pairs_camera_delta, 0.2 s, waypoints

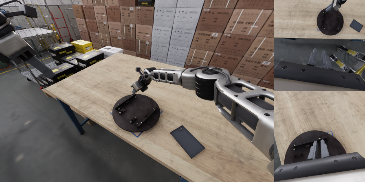R -13 2 728, -40 44 80, 71 -40 58, 11. L -278 -59 338, 22 56 79, 73 44 -52, 17. Base. Head -13 40. Camera 567, 0 -77 -64

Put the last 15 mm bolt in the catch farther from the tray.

R: position x=+16 y=+0 z=-17 rotation rx=-5.6 ry=+1.3 rz=+5.9 | L: position x=+0 y=+0 z=+0 rotation rx=-0.1 ry=+0.1 rz=+0.0 | base forward=+0 left=+0 turn_left=+0.0
